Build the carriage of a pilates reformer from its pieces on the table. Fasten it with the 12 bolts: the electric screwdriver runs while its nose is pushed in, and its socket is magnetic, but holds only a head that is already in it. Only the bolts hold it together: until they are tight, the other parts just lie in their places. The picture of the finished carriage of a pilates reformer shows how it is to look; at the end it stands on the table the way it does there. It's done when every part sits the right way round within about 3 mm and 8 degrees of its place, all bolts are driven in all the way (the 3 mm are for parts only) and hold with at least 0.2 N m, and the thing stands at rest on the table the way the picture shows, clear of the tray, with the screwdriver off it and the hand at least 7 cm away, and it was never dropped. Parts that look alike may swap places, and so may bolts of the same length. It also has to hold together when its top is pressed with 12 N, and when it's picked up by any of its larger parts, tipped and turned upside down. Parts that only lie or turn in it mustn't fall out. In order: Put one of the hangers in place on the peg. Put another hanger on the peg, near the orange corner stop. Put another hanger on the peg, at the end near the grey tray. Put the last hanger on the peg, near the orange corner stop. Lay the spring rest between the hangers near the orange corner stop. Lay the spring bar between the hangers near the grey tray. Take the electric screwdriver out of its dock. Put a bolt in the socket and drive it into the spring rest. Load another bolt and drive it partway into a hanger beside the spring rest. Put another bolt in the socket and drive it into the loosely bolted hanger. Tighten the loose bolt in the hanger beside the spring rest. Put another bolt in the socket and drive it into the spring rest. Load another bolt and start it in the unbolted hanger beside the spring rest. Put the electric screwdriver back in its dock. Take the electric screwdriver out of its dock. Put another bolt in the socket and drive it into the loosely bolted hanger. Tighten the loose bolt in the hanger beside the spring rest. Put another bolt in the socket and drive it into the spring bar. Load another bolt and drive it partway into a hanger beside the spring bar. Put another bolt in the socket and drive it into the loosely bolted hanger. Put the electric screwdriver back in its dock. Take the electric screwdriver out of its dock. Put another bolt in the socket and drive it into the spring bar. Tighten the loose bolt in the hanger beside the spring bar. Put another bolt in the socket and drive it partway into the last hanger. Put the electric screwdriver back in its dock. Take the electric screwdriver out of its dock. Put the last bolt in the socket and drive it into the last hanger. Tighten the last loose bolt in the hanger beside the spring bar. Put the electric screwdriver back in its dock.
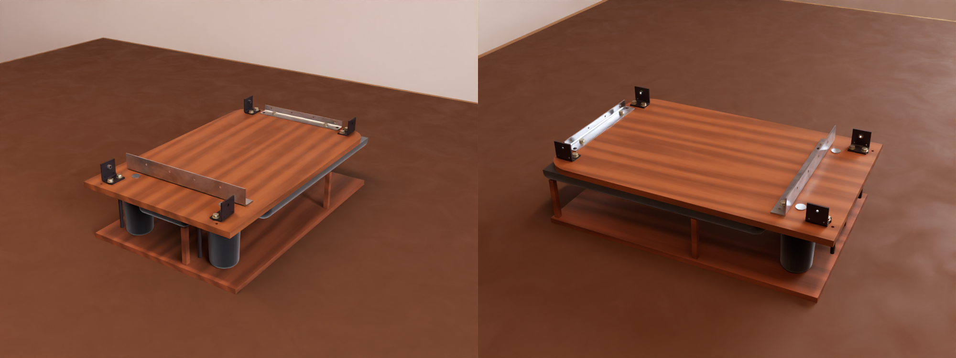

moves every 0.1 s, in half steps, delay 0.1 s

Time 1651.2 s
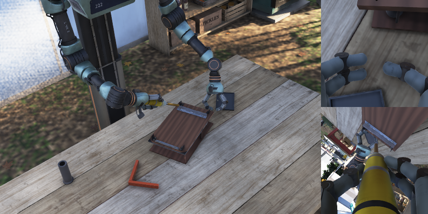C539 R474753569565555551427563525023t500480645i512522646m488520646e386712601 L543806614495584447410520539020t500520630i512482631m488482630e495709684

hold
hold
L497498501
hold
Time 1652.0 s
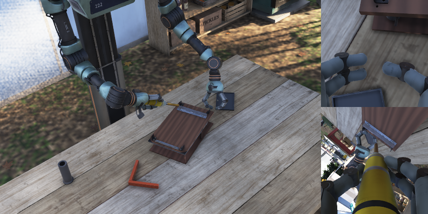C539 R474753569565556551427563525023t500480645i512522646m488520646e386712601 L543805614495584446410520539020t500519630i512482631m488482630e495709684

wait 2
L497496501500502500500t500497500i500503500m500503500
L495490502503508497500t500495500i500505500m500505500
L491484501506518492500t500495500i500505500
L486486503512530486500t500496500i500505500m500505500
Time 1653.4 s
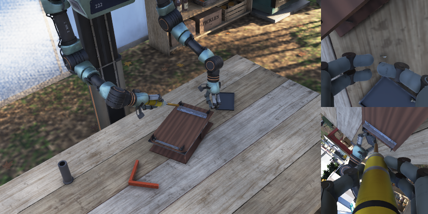C539 R474753569565556551427563525023t500480645i512522646m488520646e386712601 L539805618494598482470516594004t500511628i512491629m488490630e493710676

L507510514523546486500
L506516511519534491500t500501501
L504520506511520494500
L501514503
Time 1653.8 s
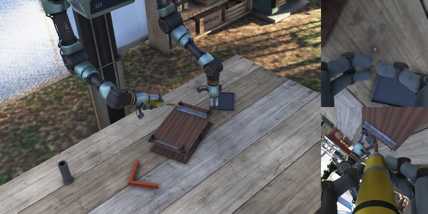C539 R474753569565556551427563525023t500480645i512522646m488520646e386712601 L541808620499600499500501600005t500512629i512489630m488489630e494708669

L499504502503502499500
hold
hold
hold
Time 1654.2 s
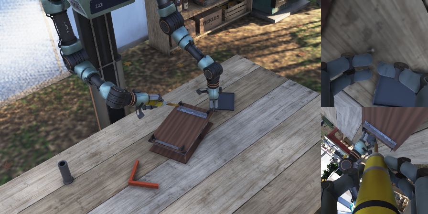C539 R474753569565555551427563525023t500480645i512522646m488520646e386712601 L541810620500600500502500600006t500512629i512489630m488489630e494708668

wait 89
L499498502498502499500
L497500501498510499500
L496502498497520497500
L493502495495526496500
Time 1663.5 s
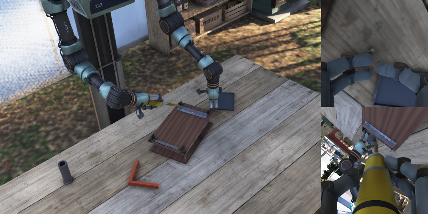C539 R474753569565555551427563525023t500480645i512522646m488520646e386712601 L541810620500600499507501600006t500512629i512489630m488489630e494708668

L493504495493530495500
L493504497493534495500
L494504498495534496500
L495504496495532496500
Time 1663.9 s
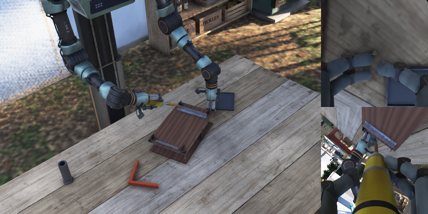C539 R474753569565555551427563525023t500480645i512522646m488520646e386712601 L540811619503600495531504595006t500512629i512489630m488489630e492709670

L496504494493530495500
L496508498495522496500
L498512499499514497500
L497512501
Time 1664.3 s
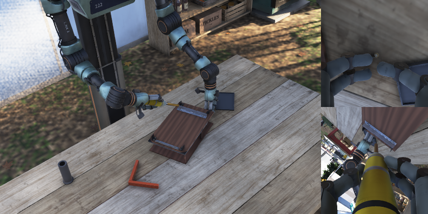C539 R474753569565555551427563525023t500480645i512522646m488520646e386712601 L540813618504599491549506587006t500512629i512489630m488489630e492709669

L498510499t500497500i500503500m500503500
L497506501t500495500i500505500m500505500
L499502502498500499500
Lt500496501i500504501m500505500
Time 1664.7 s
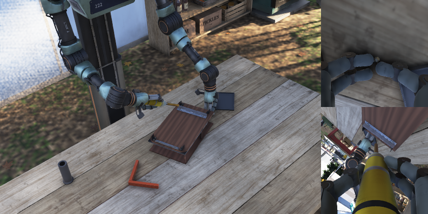C539 R474753569566555551427563525023t500480645i512522646m488520646e386712601 L539815618505599491550506586000t500508629i512492630m488492631e493708668

L498500504t500501500i500500501m500501499
Lt500499499i500501500m500502499
Lt500498499i500502500m500502499
Lt500497499i500502500m500503499
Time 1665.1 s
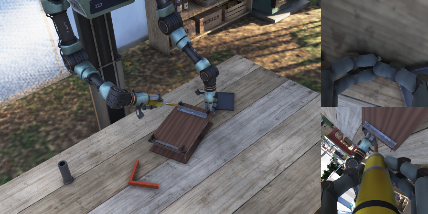C539 R474753569565555551427563525023t500480645i512522646m488520646e386712601 L540815618505599490550506586000t500507628i512494629m488495630e493708668

Lt500497499i500502500
Lt500499499
Lt500499499
hold
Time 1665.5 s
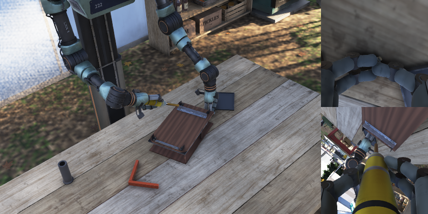C539 R474753569565555551427563525023t500480645i512522646m488520646e386712601 L539815618505599490550506586000t500506628i512495629m488496630e493708668

hold
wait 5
L498494504
L499486502
L501478498
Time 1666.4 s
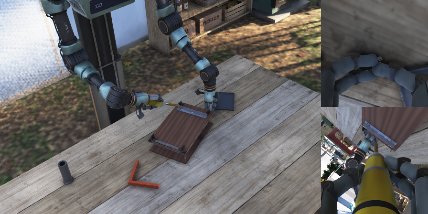C539 R474753569565555551427563525023t500480645i512522646m488520646e386712601 L539814618504599491550506586000t500506628i512496629m488496630e492709669

L503474497
L505474498
L505478498
L503486499
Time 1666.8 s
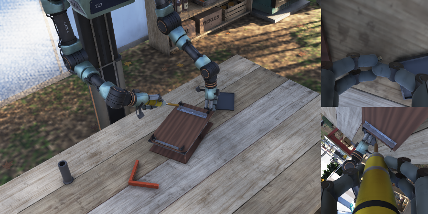C539 R474753569565555551427563525023t500480645i512522646m488520646e386712601 L541809617505599490550506586000t500506628i512496629m488496630e491710672

hold
hold
hold
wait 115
R493494497499498497500 L497488501
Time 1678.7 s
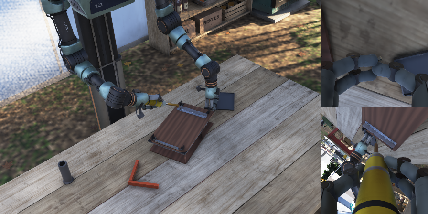C539 R474753569565555551427563525023t500480645i512522646m488520646e386712601 L541809617505599490550506586000t500506628i512496629m488496630e491710672

R482488491496492490500 L496470500499498502500
R474482485491486479500 L491450496498490504500
R471482481489484469500 L482430491497476507500
R479488487491484470500 L474418485495460513500
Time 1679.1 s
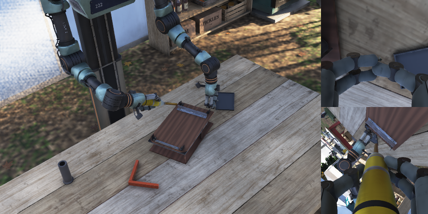C539 R470750566568549554435575515023t500480645i512522646m488520646e381712596 L539798616502599489541509591000t500506628i512496630m488496630e487711677

R498500504494490482500 L468424478493450517500
R513504512497496492500 L464434472493442521500
R509502510 L460446471495438524500
L462456471496440524500
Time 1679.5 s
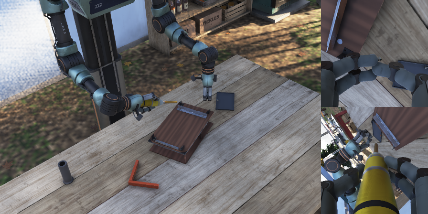C539 R471751567570544556441580510023t500480645i512522646m488520646e382712596 L531784610494599484499516599000t500506628i512496630m488496630e484712679

L458460470497438527500
L458464472497440527500
R497498501 L461468475499442528500
L462472476503442529500
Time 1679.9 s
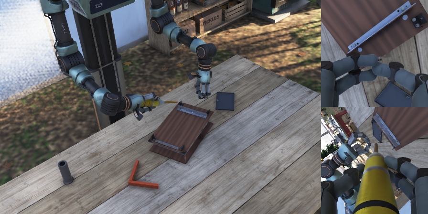C539 R471751567570544556441580510023t500480645i512522646m488520646e382712596 L522776604483596477453512587000t500506628i512496630m488496630e482712678

L461474473505442530500
L459476474505442530500
L459480479506444533500
L458484481510444534500
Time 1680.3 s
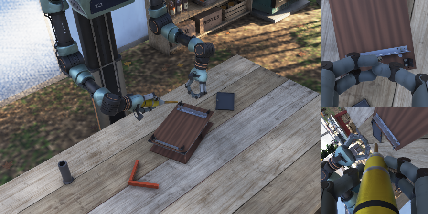C539 R471751567570544556441580510023t500480645i512522646m488520646e382712596 L514772598472592471419494559000t500506628i512496630m488496630e480712676

L458488481512446535500
L458494481512448535500
L460504481513450536500
L467514486511460531500
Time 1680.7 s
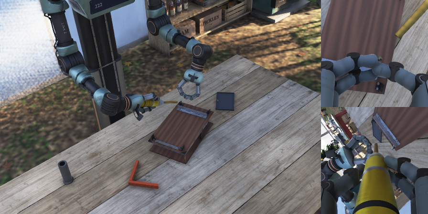C539 R471751567570544556441580510023t500480645i512522646m488520646e382712596 L504771593460586467408466521000t500506628i512496630m488496630e478712674

L479522493508474518500
L487522499504486510500
hold
L499500502
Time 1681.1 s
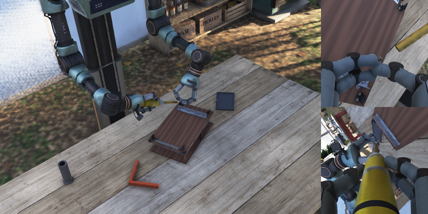C539 R471751567570544556441580510023t500480645i512522646m488520646e382712596 L501775592456583465410456507000t500506628i512496630m488496630e477712674

hold
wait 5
B500501500
B500507500
B500517500
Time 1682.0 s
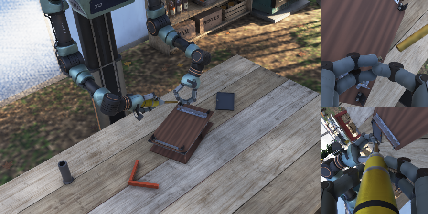C539 R471751567570544556441580510023t500480645i512522646m488520646e383712597 L501775592457583465410456508000t500506628i512496630m488496630e478712674

B500527500
B500536500
B500543500
L504500506 B499550499
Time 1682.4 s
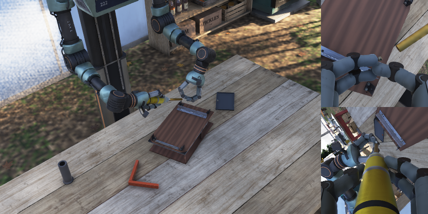C539 R481751575570544556441580510023t500480645i512522646m488520646e394712606 L511775600457583465410457508000t500506628i512496630m488496630e490712684

B499557499
B499562500
B500565500
B500567500
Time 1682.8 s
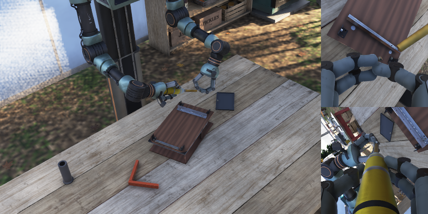C539 R500751591570544556441580510023t500480645i512522646m488520646e414712623 L531775616457583465410457508000t500506628i512496630m488496630e510712700

B499568500
B499567499
B500566499
B500562500
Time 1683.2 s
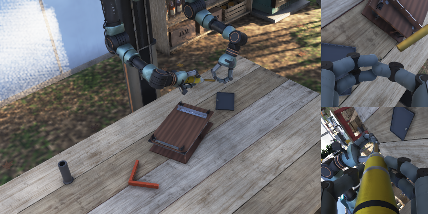C539 R524751610570545556441580510023t500480645i512522646m488520646e438712642 L555775635456583465410456508000t500506628i512496630m488496630e534712719

B499559500
B499555500
B500548500
B500541500
